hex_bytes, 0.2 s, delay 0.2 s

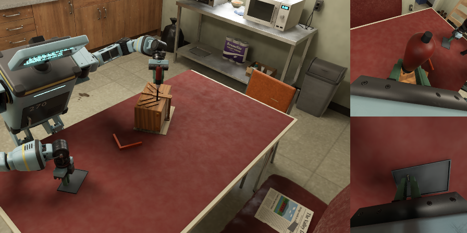R -424 1149 983, 0 100 -1, 14 1 99, 11. L -22 849 1486, 5 68 -73, -100 0 -8, 33. Base. Camera 1174, 5 59 81, 100 -8 0

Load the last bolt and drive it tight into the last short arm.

7FF801817800800800E6C7F57F47FE800800800CB5800800800
